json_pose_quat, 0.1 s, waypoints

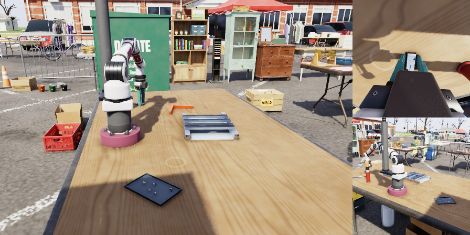R 119 528 14, 0 0 -100, -56 -83 0, 31. Camera 49 -1078 455, 17 93 -32, 98 -18 0
{"arm": {"position": [0.119, 0.528, 0.014], "rotation": [0.002, 0.957, -0.291, 0.000], "gripper": 0.031}}

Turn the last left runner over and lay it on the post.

{"arm": {"position": [0.119, 0.528, 0.012], "rotation": [0.001, 0.957, -0.291, 0.000]}}
